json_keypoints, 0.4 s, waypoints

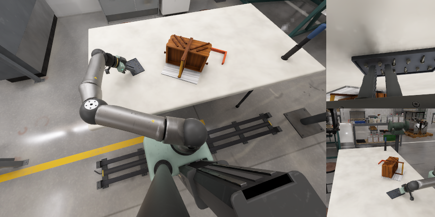R 602 185 24, 14 -65 -74, 98 22 0, 13. Base. Camera -10 134 622, 39 -11 -91, -28 -96 0
{"arm": {"points": [585.2, 263.2, 113.2, 586.2, 181.3, 24.0, 618.4, 188.4, 23.9]}, "base": [0.0, 0.0, 0.000]}

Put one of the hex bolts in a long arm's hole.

{"arm": {"points": [585.3, 264.1, 107.8, 586.3, 182.2, 18.6, 618.5, 189.3, 18.5]}, "base": [0.0, -0.2, 0.000]}
